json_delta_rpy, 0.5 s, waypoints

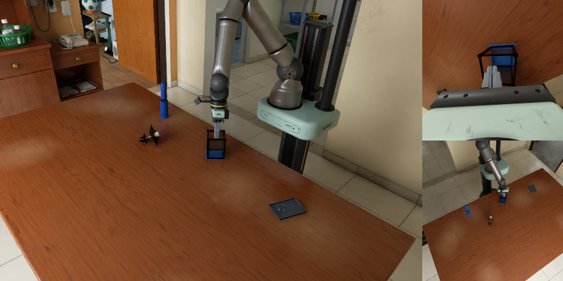R 421 -57 106, 15 15 -98, -64 -74 -21, 0. Base. Camera 1297 812 848, -59 -61 -53, -73 68 4

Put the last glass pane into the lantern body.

{"arm": {"position": {"x": 1.4, "y": 0.4, "z": 0.0}, "rotation": {"roll": -0.1, "pitch": -0.1, "yaw": 0.7}}, "base": {"forward": 0.0, "left": -0.2, "turn_left": 0.0}}
